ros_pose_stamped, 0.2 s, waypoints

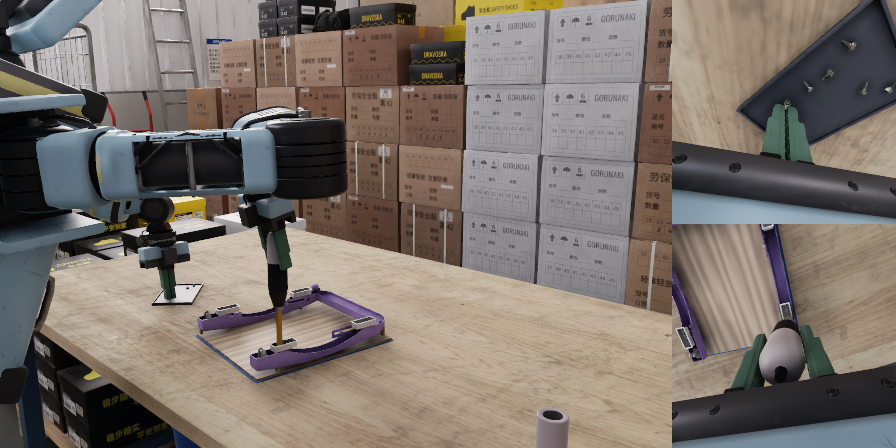R 440 -225 210, 20 -3 -98, -16 -99 0, 35. L 495 278 16, -2 -16 -99, 99 -12 0, 2. Base. Camera -234 -1089 514, 67 71 -22, 72 -69 -2
right_pose: {position: {x: 0.4400, y: -0.2251, z: 0.2105}, orientation: {x: 0.992, y: -0.078, z: 0.103, w: 0.007}}
right_gripper: {position: 0.0354}
left_pose: {position: {x: 0.4946, y: 0.2780, z: 0.0165}, orientation: {x: 0.747, y: 0.660, z: -0.061, w: 0.053}}
left_gripper: {position: 0.0016}
base: {forward: 0.0000, left: 0.0000, turn_left: 0.000}

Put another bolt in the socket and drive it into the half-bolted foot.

right_pose: {position: {x: 0.4400, y: -0.2251, z: 0.2125}, orientation: {x: 0.991, y: -0.081, z: 0.104, w: 0.006}}
right_gripper: {position: 0.0000}
left_pose: {position: {x: 0.4949, y: 0.2780, z: 0.0167}, orientation: {x: 0.747, y: 0.660, z: -0.061, w: 0.053}}
left_gripper: {position: 0.0000}
base: {forward: -0.0002, left: 0.0000, turn_left: 0.000}
